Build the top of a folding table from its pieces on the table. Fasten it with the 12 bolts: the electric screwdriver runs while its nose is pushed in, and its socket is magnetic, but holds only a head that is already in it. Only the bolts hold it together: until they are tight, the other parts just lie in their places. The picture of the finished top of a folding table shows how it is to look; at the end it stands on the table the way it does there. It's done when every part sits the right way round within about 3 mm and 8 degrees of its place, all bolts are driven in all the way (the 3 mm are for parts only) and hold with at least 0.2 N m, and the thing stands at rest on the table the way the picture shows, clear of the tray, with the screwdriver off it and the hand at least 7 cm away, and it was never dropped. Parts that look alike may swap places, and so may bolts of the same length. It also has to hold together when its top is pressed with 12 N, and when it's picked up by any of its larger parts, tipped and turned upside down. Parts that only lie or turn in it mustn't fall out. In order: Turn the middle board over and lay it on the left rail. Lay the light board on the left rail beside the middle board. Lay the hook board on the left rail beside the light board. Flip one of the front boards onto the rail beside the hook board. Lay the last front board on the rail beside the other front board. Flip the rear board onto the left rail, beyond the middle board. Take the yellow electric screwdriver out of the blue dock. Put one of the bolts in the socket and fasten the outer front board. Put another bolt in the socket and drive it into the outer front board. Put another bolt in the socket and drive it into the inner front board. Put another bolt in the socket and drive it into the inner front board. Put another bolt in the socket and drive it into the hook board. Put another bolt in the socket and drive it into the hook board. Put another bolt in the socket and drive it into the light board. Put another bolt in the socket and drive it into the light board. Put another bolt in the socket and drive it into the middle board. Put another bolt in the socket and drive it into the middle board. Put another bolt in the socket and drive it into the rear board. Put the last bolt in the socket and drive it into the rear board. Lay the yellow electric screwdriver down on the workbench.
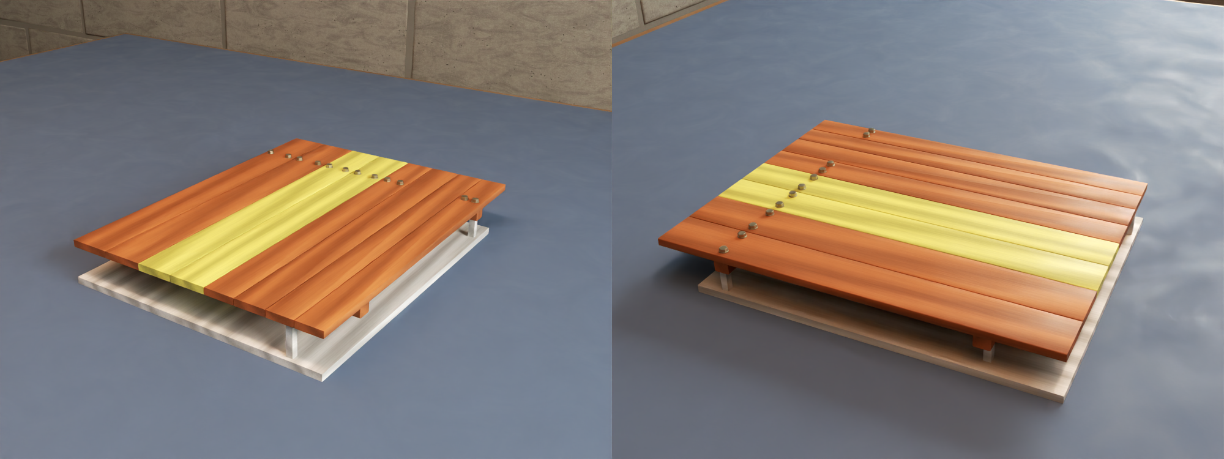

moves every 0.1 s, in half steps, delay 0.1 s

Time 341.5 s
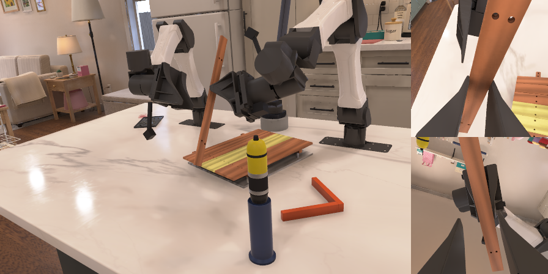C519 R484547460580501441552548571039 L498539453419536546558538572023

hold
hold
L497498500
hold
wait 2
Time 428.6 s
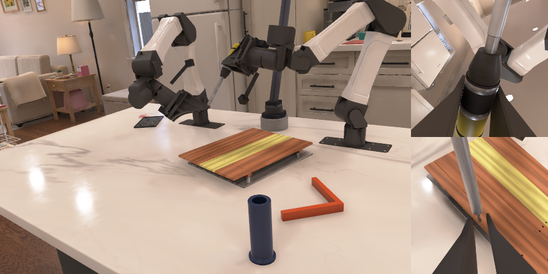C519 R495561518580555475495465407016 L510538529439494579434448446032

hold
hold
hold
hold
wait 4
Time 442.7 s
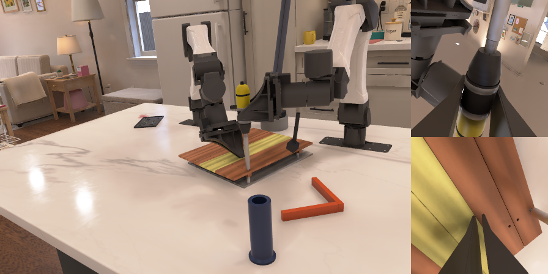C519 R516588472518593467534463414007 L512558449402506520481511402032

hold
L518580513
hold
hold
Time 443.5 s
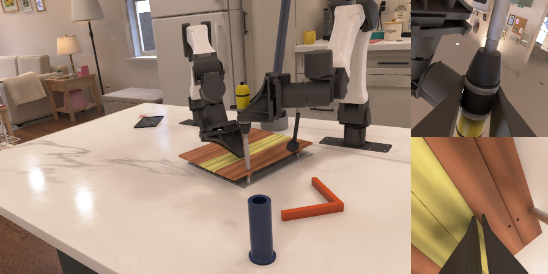C519 R516588472518593467534463414007 L512559449402506520481511402032

L518580513
hold
hold
hold
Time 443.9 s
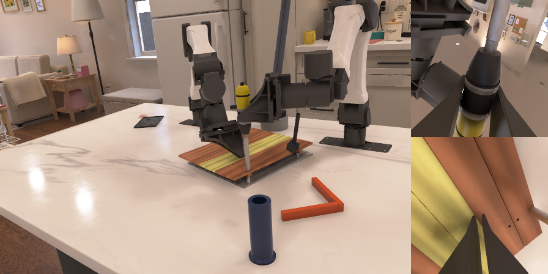C519 R516588472518593467534463414007 L512559449402506520481511402032

hold
hold
L518580513527496476500
hold
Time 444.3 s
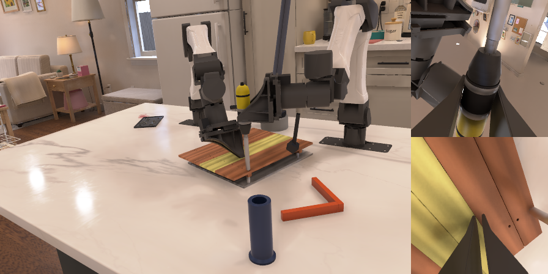C519 R516588472518593467534463414007 L512559449402506520481511402032

hold
hold
L518582513
hold
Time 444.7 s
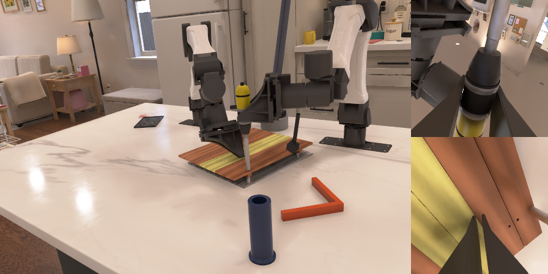C519 R516588472518593467534463414007 L512559449402506519481511402032

hold
L520582514
hold
hold
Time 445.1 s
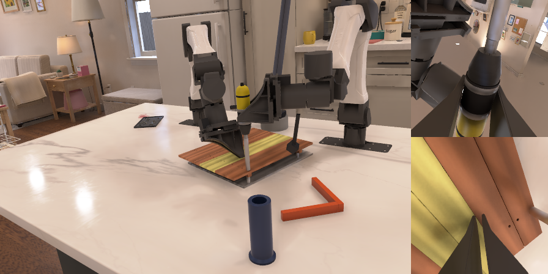C519 R516588472518593467534463414007 L512559449402506520481511402032

hold
hold
L517584514
hold
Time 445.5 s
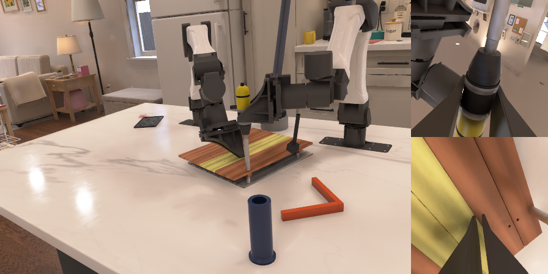C519 R516588472518593467534463414007 L512559449402506519481510402032

hold
hold
L520582514
hold
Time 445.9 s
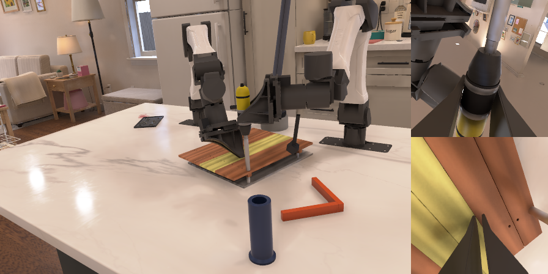C519 R516588472518593467534463414007 L512560449402506519481511402032

hold
hold
hold
hold
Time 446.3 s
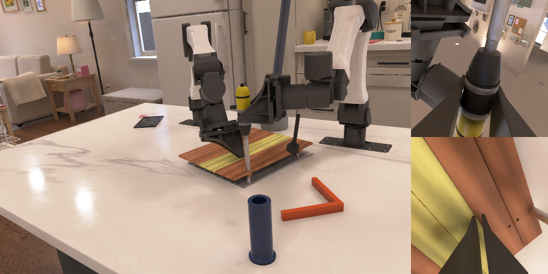C519 R516588472518593467534463414007 L512560449402506519482511402032

hold
L518584516
hold
hold
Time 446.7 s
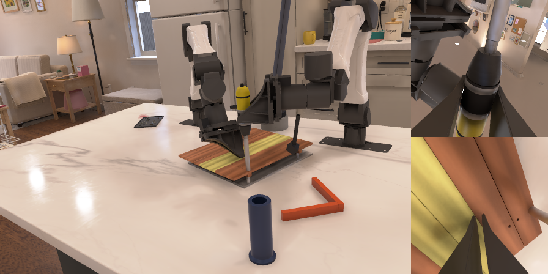C519 R516588472518593467534463414007 L512560449402506519481511402032

L520582514
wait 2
L516572513524498479500
L513548510518500484500
L508528506513500490500
L504512501507500496500
L500492497500500500500
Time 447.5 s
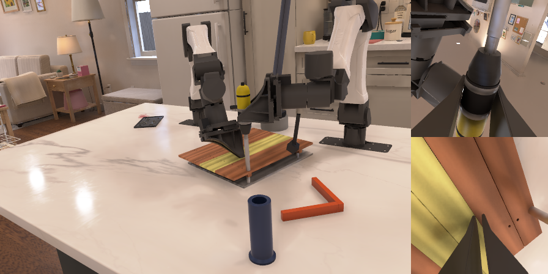C519 R516588472518593467534463414007 L512559449402505520480510402032

L496474496494500506500
L496458493490500510500
L496446490487500513500
L493434493484502516500
L492424492480502517500
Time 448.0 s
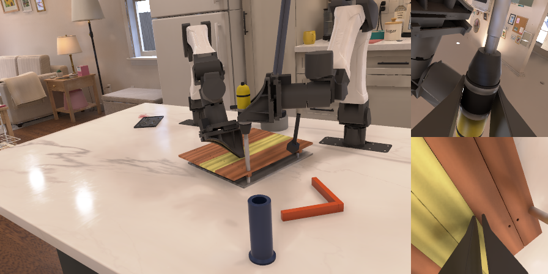C519 R516588472518593467534463414007 L512558449402505520480510402032

L490416493477502520500
L493418493476502521500
L496430496479502518500
L496440496480502517500
